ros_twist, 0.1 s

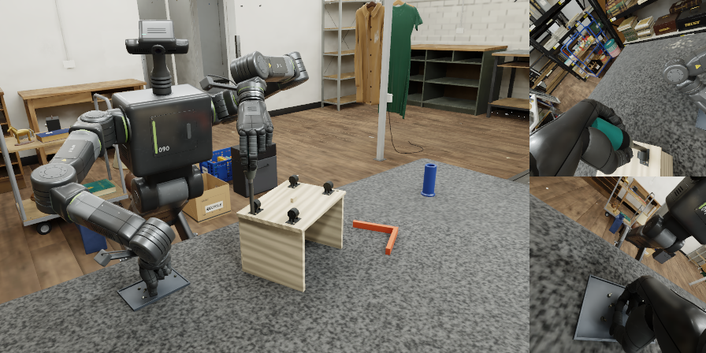R 487 -260 -1, 0 0 -100, -97 24 0, 0, tips 18 40 106, 19 52 108, 7 44 69, -10 40 61, -21 39 56. L 584 -24 301, -2 -1 -100, -86 50 1, 28, tips 19 -21 124, 24 -63 126, 6 -65 125, -10 -43 56, -22 -42 51. Base. Camera 1336 -492 600, -77 53 -35, 57 82 -4

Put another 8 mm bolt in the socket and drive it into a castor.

right_twist: {linear: {x: 0.000, y: 0.000, z: 0.000}, angular: {x: 0.00, y: 0.00, z: 0.00}}
right_gripper: {position: 0.000}
right_thumb: {thumb_x: 0.000, thumb_y: 0.000, thumb_z: 0.000}
right_index: {index_x: 0.000, index_y: 0.000, index_z: 0.000}
right_middle: {middle_x: 0.000, middle_y: 0.000, middle_z: 0.000}
right_ring: {ring_x: 0.000, ring_y: 0.000, ring_z: 0.000}
right_little: {little_x: -0.001, little_y: 0.010, little_z: -0.005}
left_twist: {linear: {x: -0.001, y: 0.000, z: 0.008}, angular: {x: 0.00, y: 0.00, z: 0.00}}
left_gripper: {position: 0.013}
left_thumb: {thumb_x: 0.000, thumb_y: 0.000, thumb_z: 0.000}
left_index: {index_x: -0.003, index_y: -0.010, index_z: 0.005}
left_middle: {middle_x: 0.000, middle_y: 0.000, middle_z: 0.000}
left_ring: {ring_x: 0.000, ring_y: 0.000, ring_z: 0.000}
left_little: {little_x: 0.000, little_y: 0.000, little_z: 0.000}
cmd_vel: {linear: {x: 0.000, y: 0.000}, angular: {z: 0.00}}
